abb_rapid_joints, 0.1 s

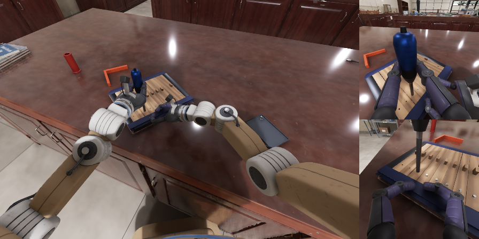R joints 38 -4 -15 54 -43 -20 94, 571 34 33, 51 76 -40, 83 -55 0, 14, tips 0 -16 130, 0 15 130. L joints 30 8 -41 97 10 -40 112, 592 49 162, 91 -37 -21, -36 -93 5, 14, tips 0 -9 150, 0 -39 157. Torso joints 431. Base. Head -8 50. Camera 103 -11 536, 63 -9 -77, -14 -99 0
T_ROB_R: MoveAbsJ [37.8,-4.1,-15.0,54.5,-43.2,-19.9,93.9], vmax, fine, tool0;
T_ROB_R: g_MoveTo 13.8;
T_ROB_R: Set_thumb [0.0,-15.6,130.2];
T_ROB_R: Set_index [0.0,14.8,130.4];
T_ROB_L: MoveAbsJ [29.5,7.9,-41.1,97.0,9.9,-39.9,112.3], vmax, fine, tool0;
T_ROB_L: g_MoveTo 13.5;
T_ROB_L: Set_thumb [0.0,-8.5,150.1];
T_ROB_L: Set_index [0.0,-38.6,156.7];
Set_torso [431.3];
Set_base [0.0,0.0,0.0];
Set_head [-8.1,50.1];

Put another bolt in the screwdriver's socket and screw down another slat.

T_ROB_R: g_MoveTo 13.7;
T_ROB_R: Set_thumb [0.0,-15.6,130.3];
T_ROB_R: Set_index [0.0,15.5,130.5];
T_ROB_L: MoveAbsJ [29.4,7.9,-41.0,97.3,9.5,-40.4,112.6], vmax, fine, tool0;
T_ROB_L: g_MoveTo 0.3;
T_ROB_L: Set_thumb [5.0,-58.4,107.7];
T_ROB_L: Set_index [-5.0,26.1,138.8];
Set_head [-8.0,50.1];
